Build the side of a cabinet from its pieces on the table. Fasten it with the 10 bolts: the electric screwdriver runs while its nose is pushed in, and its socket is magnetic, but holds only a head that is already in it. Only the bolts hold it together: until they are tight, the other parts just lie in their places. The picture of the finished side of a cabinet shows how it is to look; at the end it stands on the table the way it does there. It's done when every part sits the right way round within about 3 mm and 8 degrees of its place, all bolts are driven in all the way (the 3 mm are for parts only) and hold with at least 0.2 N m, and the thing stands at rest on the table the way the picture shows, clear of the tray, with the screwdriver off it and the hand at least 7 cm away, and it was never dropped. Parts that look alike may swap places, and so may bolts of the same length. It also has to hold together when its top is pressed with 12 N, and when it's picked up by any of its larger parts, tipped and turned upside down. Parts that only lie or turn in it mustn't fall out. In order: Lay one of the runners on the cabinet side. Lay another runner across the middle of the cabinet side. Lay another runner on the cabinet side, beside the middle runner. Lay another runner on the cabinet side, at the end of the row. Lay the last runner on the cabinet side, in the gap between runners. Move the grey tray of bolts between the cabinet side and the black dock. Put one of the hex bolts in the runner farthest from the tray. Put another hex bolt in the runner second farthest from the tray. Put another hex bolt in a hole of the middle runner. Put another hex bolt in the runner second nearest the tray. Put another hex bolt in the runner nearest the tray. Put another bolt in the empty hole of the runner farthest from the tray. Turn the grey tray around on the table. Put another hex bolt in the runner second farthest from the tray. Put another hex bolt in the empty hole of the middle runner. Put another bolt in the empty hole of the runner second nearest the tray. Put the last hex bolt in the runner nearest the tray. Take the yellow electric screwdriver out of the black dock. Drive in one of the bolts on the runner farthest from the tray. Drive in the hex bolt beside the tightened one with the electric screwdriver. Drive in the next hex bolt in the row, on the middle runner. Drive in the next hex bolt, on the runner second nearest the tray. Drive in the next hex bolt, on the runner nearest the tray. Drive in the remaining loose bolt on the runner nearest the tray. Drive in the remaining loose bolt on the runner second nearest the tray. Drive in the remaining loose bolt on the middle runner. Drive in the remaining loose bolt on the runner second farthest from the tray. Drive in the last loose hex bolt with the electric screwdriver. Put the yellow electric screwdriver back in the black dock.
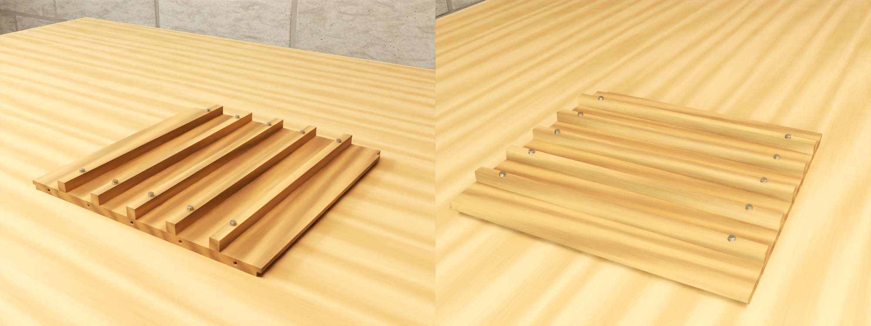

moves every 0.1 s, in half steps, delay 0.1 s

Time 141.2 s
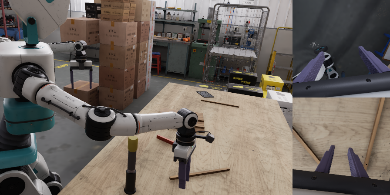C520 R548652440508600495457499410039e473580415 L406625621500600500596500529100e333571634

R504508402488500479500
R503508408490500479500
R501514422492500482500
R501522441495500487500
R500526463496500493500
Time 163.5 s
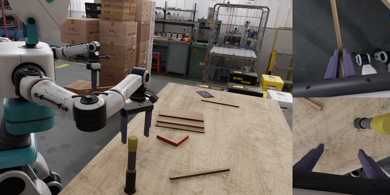C520 R499625472500600500420500441100e468567404 L426624620500600500545500411010e355577636

hold
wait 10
B500500502
R503500507 L495500503 B498500509
R503500521498496500500 L482500508500496500500 B496500521
R504498536498492500500 L466500515500492500500 B493500535
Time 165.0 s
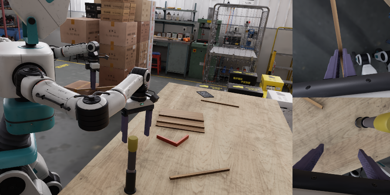C520 R500625475499600500421499439100e469567406 L423624622500600500547500412010e353576636

R506498546500490500500 L457500519500490500500 B491500546
R503500548500490500500 L453500516500490500500 B490499556
R500500543500490500500 L458500511500490500500 B488499563
R500500537500492500500 L463500508500492500500 B487499569
R497500530500494498500 L468498505500494500500 B487499573
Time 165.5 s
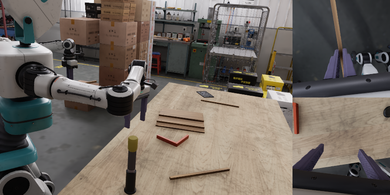C520 R496625511499600499442498418100e485568434 L380624629500600500571500429010e312573625

R497500522500496498500 L477498503500496500500 B486499575
R497500514 L486500499500498500500 B486499574
L496500499 B487499571
R501500494 L506500501 B488499566
R507502485502502500500 L516500504500502502500 B489500558
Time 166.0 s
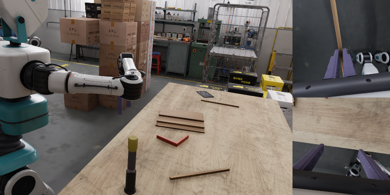C520 R480625546500600499469499405100e492568470 L334624623500600501589500454010e268571597

R511500478502504500500 L524500503500506500500 B491500549
R515500471500506500500 L534500506500508500500e526506522 B493500539
R520500466500508500500 L541500509500508500500 B495499527
R524502460500510500500 L545498510500508500500 B498500514
R526500457500512500500 L549500511500510502500 B502500504
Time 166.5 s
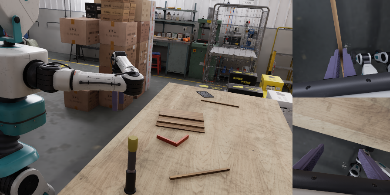C520 R473625553501600499479499402100e493568482 L320624616500600500593500462010e255573582

R521500462500510500500 L542500512500510502500 B511500500
R515502473500506502500 L531500507500508500500 B522500499
R507502487498504501500 L517502506 B534500500
R503502497 L507504506 B544500500
B552500500
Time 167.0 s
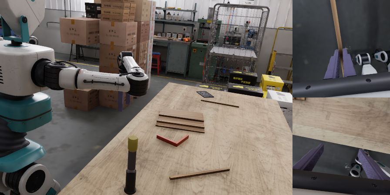C520 R481624555500600499472500404100e497568481 L333624628500600500590500457010e266576595

B558500500
L500500500 B562500500
B564500500
L500500500 B564500500
B561500500
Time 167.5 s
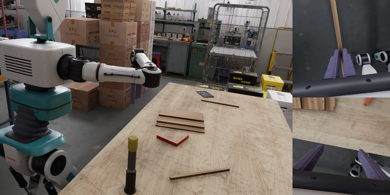C520 R495625582500600499472499404100e511568510 L346624655500600500590500457010e280576624

B556500500
B549500500
B541500500
B531500500
B520500500
